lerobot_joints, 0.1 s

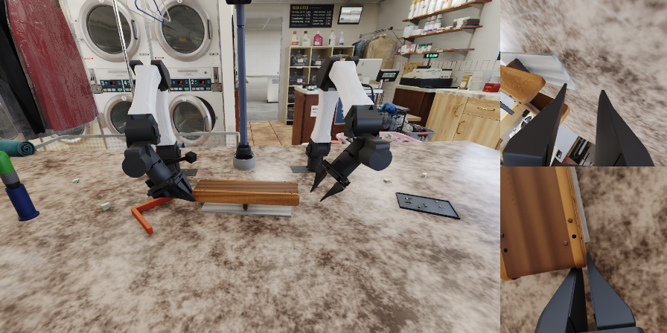R joints 4 2 130 41 62 106, 336 -161 807, 6 48 -87, 98 -17 -3, 7. L joints -2 8 119 48 48 -40, 339 219 806, 9 -66 -74, 67 60 -45, 36. Camera 922 -11 1167, -91 4 -41, 5 100 -1
{"right_j1.pos": 4.3, "right_j2.pos": 2.1, "right_j3.pos": 130.3, "right_j4.pos": 41.4, "right_j5.pos": 61.6, "right_j6.pos": 106.4, "right_grip.pos": 10, "left_j1.pos": -2.3, "left_j2.pos": 8.1, "left_j3.pos": 118.6, "left_j4.pos": 48.2, "left_j5.pos": 48.3, "left_j6.pos": -40.5, "left_grip.pos": 49}

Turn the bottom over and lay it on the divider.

{"right_j1.pos": 4.3, "right_j2.pos": 2.1, "right_j3.pos": 132.0, "right_j4.pos": 38.7, "right_j5.pos": 61.7, "right_j6.pos": 106.4, "right_grip.pos": 0, "left_j1.pos": -2.3, "left_j2.pos": 8.1, "left_j3.pos": 118.6, "left_j4.pos": 48.2, "left_j5.pos": 48.3, "left_j6.pos": -40.5, "left_grip.pos": 49}
